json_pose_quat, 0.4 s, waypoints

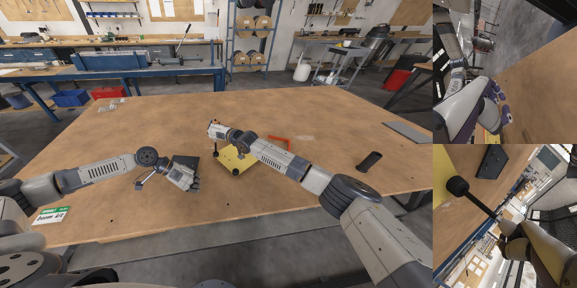R 711 149 178, 94 34 -6, -34 93 -12, 0, tips 35 64 103, 20 38 67, 6 37 67, -10 33 64, -22 31 61. L 438 171 58, 47 -33 -82, 52 85 -5, 3, tips 18 -34 106, 18 -61 108, 7 -43 74, -10 -40 66, -21 -39 60. Base. Head 12 42. Camera 131 17 581, 73 15 -67, 20 -98 0
{"right": {"position": [0.711, 0.149, 0.178], "rotation": [0.683, -0.168, 0.707, 0.079], "gripper": 0.000, "thumb": [0.035, 0.064, 0.103], "index": [0.020, 0.038, 0.067], "middle": [0.006, 0.037, 0.067], "ring": [-0.010, 0.033, 0.064], "little": [-0.022, 0.031, 0.061]}, "left": {"position": [0.438, 0.171, 0.058], "rotation": [0.282, 0.251, 0.920, -0.104], "gripper": 0.003, "thumb": [0.018, -0.034, 0.106], "index": [0.018, -0.061, 0.108], "middle": [0.007, -0.043, 0.074], "ring": [-0.010, -0.040, 0.066], "little": [-0.021, -0.039, 0.060]}, "base": [0.000, 0.000, 0.000], "head": [0.206, 0.731]}

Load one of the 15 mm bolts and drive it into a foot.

{"right": {"position": [0.711, 0.148, 0.173], "rotation": [0.685, -0.166, 0.705, 0.078], "thumb": [0.035, 0.066, 0.102], "index": [0.021, 0.047, 0.058], "middle": [0.005, 0.046, 0.058], "ring": [-0.011, 0.043, 0.053], "little": [-0.022, 0.039, 0.047]}, "left": {"position": [0.439, 0.171, 0.057], "middle": [0.007, -0.044, 0.074]}, "head": [0.205, 0.731]}
